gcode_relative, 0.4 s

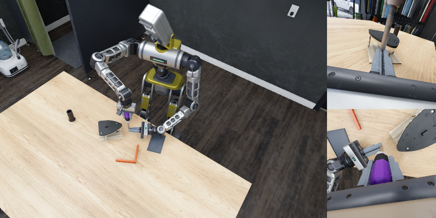R 470 -64 972, 0 1 -100, 18 -98 -1, 32. L 465 -54 833, 34 -94 -1, -94 -34 -1, 3. Base. Camera 1326 431 2222, -62 -19 -76, -35 94 5

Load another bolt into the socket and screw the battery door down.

T1 G91 G1 X0.0 Y0.0 Z0.0 A0.0 B0.0 C0.0 S0.3
T2 G91 G1 X0.2 Y0.2 Z-0.4 A-0.2 B0.0 C0.0 S16.6
